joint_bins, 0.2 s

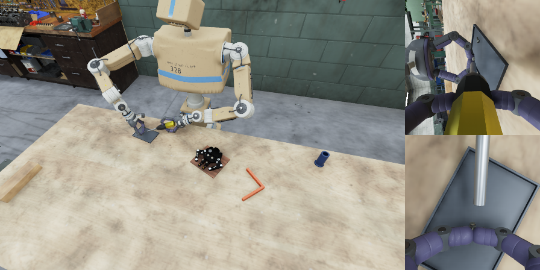R joints 78 47 -100 101 -61 2 127, 341 -240 19, -8 31 -95, 97 26 0, 0, tips 0 -7 129, 0 6 130. L joints 52 21 -106 101 11 -14 50, 311 -109 74, 24 -91 -34, -9 32 -94, 28, tips 0 23 130, 0 -21 130. Torso joints 480. Base. Camera 1049 408 916, -64 -23 -73, -29 96 -5

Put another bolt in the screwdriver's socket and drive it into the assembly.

127 129 128 126 130 131 125 0 128 128 128 128 128 128 127 124 129 123 127 129 129 26 128 128 128 128 128 128 128 128 128 128
